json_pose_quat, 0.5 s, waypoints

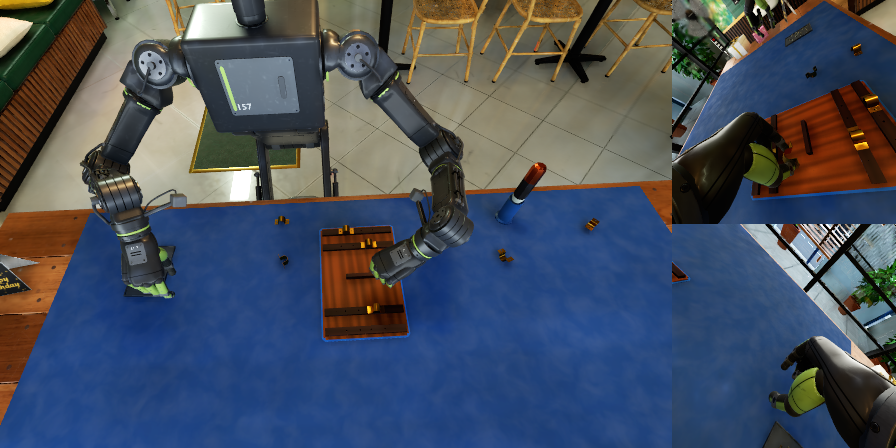R 464 -219 132, 0 0 -100, 98 18 0, 23, tips 16 20 124, 15 74 126, 7 43 74, -10 40 66, -21 39 59. L 439 268 77, -6 -3 -100, -29 96 -1, 6, tips 15 -32 124, 16 -62 125, 6 -44 65, -10 -42 58, -22 -41 53. Base. Camera 769 155 824, -53 0 -85, 4 100 -2
{"right": {"position": [0.464, -0.219, 0.132], "rotation": [0.002, -0.642, -0.767, 0.000], "gripper": 0.023, "thumb": [0.016, 0.020, 0.124], "index": [0.015, 0.074, 0.126], "middle": [0.007, 0.043, 0.074], "ring": [-0.010, 0.040, 0.066], "little": [-0.021, 0.039, 0.059]}, "left": {"position": [0.439, 0.268, 0.077], "rotation": [0.032, 0.144, -0.989, 0.011], "gripper": 0.006, "thumb": [0.015, -0.032, 0.124], "index": [0.016, -0.062, 0.125], "middle": [0.006, -0.044, 0.065], "ring": [-0.010, -0.042, 0.058], "little": [-0.022, -0.041, 0.053]}, "base": [0.000, 0.000, 0.000]}

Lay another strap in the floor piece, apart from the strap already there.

{"right": {"position": [0.464, -0.220, 0.132], "rotation": [0.002, -0.642, -0.767, -0.001], "gripper": 0.024, "index": [0.015, 0.073, 0.126], "middle": [0.007, 0.043, 0.075]}, "left": {"position": [0.481, 0.215, 0.067], "rotation": [-0.226, 0.033, -0.974, -0.002], "gripper": 0.000, "thumb": [0.015, -0.037, 0.123], "index": [0.016, -0.057, 0.124], "middle": [0.006, -0.044, 0.066], "ring": [-0.010, -0.041, 0.059], "little": [-0.021, -0.040, 0.054]}}
